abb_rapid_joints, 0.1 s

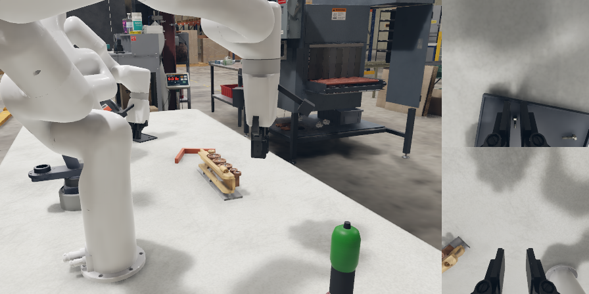R joints 40 -37 -36 145 -23 68 55, 379 -340 979, 1 0 -100, -60 -80 0, 26. L joints -138 36 82 145 -49 57 -159, 245 594 793, -18 -14 -97, -61 79 0, 11. Camera 37 -1019 1201, 34 90 -29, 94 -35 -1
T_ROB_R: MoveAbsJ [39.5,-37.0,-35.8,145.1,-22.6,67.6,55.0], vmax, fine, tool0;
T_ROB_R: g_MoveTo 26.0;
T_ROB_L: MoveAbsJ [-137.6,35.9,81.8,144.5,-48.8,56.7,-158.6], vmax, fine, tool0;
T_ROB_L: g_MoveTo 11.5;

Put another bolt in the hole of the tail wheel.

T_ROB_L: MoveAbsJ [-137.4,35.9,81.5,144.5,-48.9,56.6,-158.4], vmax, fine, tool0;
